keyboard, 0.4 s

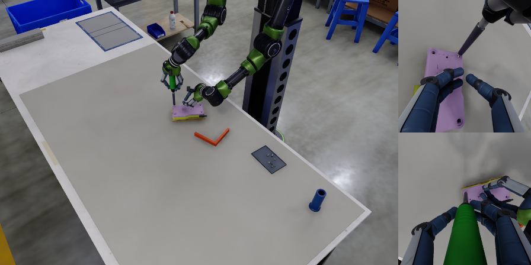R -138 1056 1325, -2 100 1, 100 2 -9, 19, tips 0 -19 145, 12 17 146, -12 18 146. L -71 1152 1327, -63 72 28, 2 -34 94, 4, tips 0 11 145, 12 -10 147, -12 -10 147. Base. Camera 1995, 0 73 69, 100 0 0

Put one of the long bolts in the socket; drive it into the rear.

R> x15
